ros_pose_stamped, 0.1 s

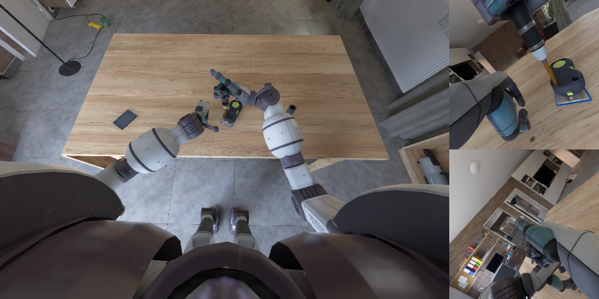R 526 84 1002, -58 82 4, 82 58 2, 0, tips 86 116 98, 32 46 78, 7 44 71. L 573 132 796, 25 0 -97, -97 0 -25, 0, tips 24 -44 133, 27 -73 135, 9 -54 93. Base. Camera 110 3 1502, 36 2 -93, 6 -100 0
right_pose: {position: {x: 0.5258, y: 0.0843, z: 1.0020}, orientation: {x: -0.314, y: -0.620, z: -0.336, w: 0.636}}
right_gripper: {position: 0.0000}
right_thumb: {thumb_x: 0.0858, thumb_y: 0.1162, thumb_z: 0.0983}
right_index: {index_x: 0.0316, index_y: 0.0456, index_z: 0.0779}
right_middle: {middle_x: 0.0069, middle_y: 0.0436, middle_z: 0.0714}
left_pose: {position: {x: 0.5732, y: 0.1320, z: 0.7958}, orientation: {x: -0.702, y: 0.701, z: -0.091, w: 0.090}}
left_gripper: {position: 0.0000}
left_thumb: {thumb_x: 0.0241, thumb_y: -0.0438, thumb_z: 0.1333}
left_index: {index_x: 0.0271, index_y: -0.0729, index_z: 0.1354}
left_middle: {middle_x: 0.0086, middle_y: -0.0543, middle_z: 0.0928}
base: {forward: 0.0000, left: 0.0000, turn_left: 0.000}

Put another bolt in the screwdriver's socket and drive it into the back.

right_pose: {position: {x: 0.5268, y: 0.0832, z: 0.9994}, orientation: {x: -0.314, y: -0.615, z: -0.339, w: 0.638}}
right_thumb: {thumb_x: 0.0833, thumb_y: 0.1180, thumb_z: 0.0988}
right_index: {index_x: 0.0315, index_y: 0.0475, index_z: 0.0752}
right_middle: {middle_x: 0.0071, middle_y: 0.0481, middle_z: 0.0692}
left_pose: {position: {x: 0.5737, y: 0.1319, z: 0.7957}, orientation: {x: -0.702, y: 0.701, z: -0.091, w: 0.090}}
left_gripper: {position: 0.0002}
left_thumb: {thumb_x: 0.0240, thumb_y: -0.0437, thumb_z: 0.1337}
left_index: {index_x: 0.0269, index_y: -0.0730, index_z: 0.1357}
left_middle: {middle_x: 0.0086, middle_y: -0.0543, middle_z: 0.0932}
